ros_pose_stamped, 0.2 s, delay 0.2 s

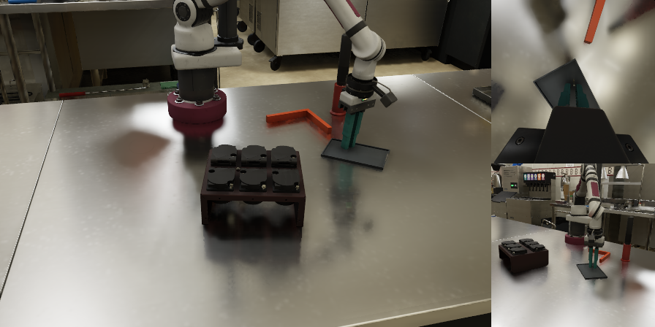R 308 334 18, -7 -3 -100, -33 94 0, 10. Camera 1201 -133 531, -84 19 -51, 22 98 1
pose: {position: {x: 0.3081, y: 0.3337, z: 0.0183}, orientation: {x: 0.167, y: -0.985, z: 0.008, w: 0.039}}
gripper: {position: 0.0102}

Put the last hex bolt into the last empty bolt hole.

pose: {position: {x: 0.3082, y: 0.3339, z: 0.0151}, orientation: {x: 0.167, y: -0.985, z: 0.009, w: 0.039}}
